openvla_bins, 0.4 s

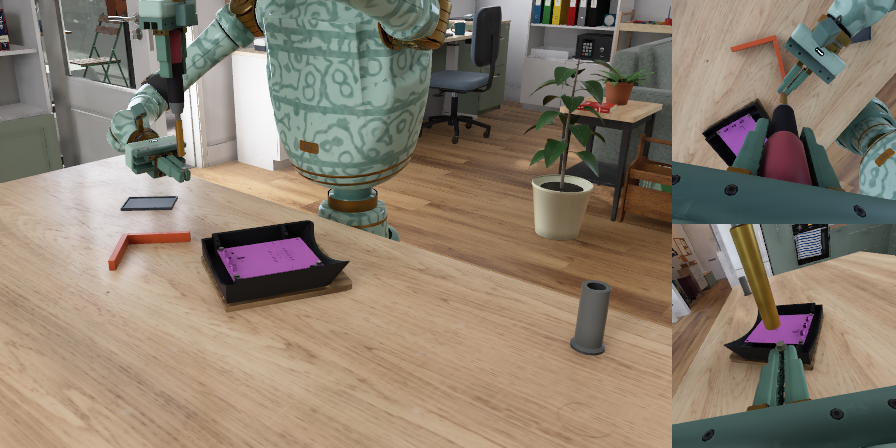R -296 -95 1293, 67 47 -57, -73 26 -64, 4. L -294 -280 1217, -1 93 37, 37 -34 87, 34. Base. Camera 1284, 0 -93 -37

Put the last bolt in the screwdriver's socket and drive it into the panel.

128 128 128 128 128 128 0 130 139 131 128 128 128 56 128 128 128
